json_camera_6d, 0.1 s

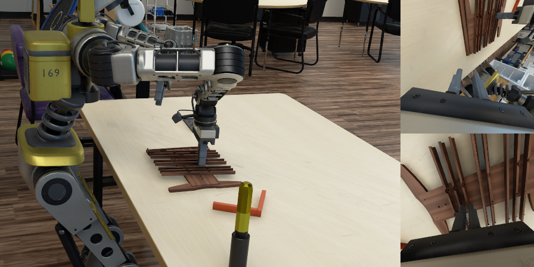R 4 83 1746, -8 93 35, -20 -36 91, 8. L -146 -117 1969, -16 90 -42, -5 -43 -90, 24. Base. Camera 1481, 7 -94 -34
{"right": {"position": [0.004, 0.083, 1.746], "rotation": [-0.976, 0.001, -0.216, -0.202, -0.356, 0.913], "gripper": 0.008}, "left": {"position": [-0.146, -0.117, 1.969], "rotation": [0.985, 0.124, -0.116, -0.053, -0.428, -0.902], "gripper": 0.024}, "base": [0.000, 0.000, 0.000]}

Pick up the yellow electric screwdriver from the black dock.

{"right": {"position": [0.006, 0.064, 1.729], "rotation": [-0.986, -0.014, -0.165, -0.150, -0.352, 0.924], "gripper": 0.048}, "left": {"position": [-0.146, -0.117, 1.969], "rotation": [0.985, 0.124, -0.117, -0.053, -0.428, -0.902], "gripper": 0.024}, "base": [0.000, 0.000, 0.000]}
